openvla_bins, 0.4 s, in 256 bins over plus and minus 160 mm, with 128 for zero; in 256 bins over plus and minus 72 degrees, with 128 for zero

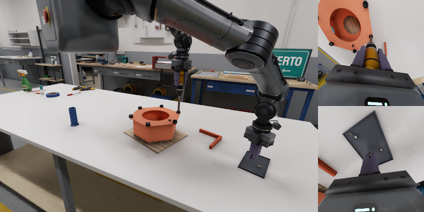R 397 212 685, -7 95 31, 51 30 -80, 3. L 113 -122 866, -2 94 33, 91 -12 40, 35. Base. Camera 1221, 2 -94 -33

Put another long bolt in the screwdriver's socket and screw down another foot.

102 100 158 145 98 132 1 134 87 119 128 144 134 0 128 128 128
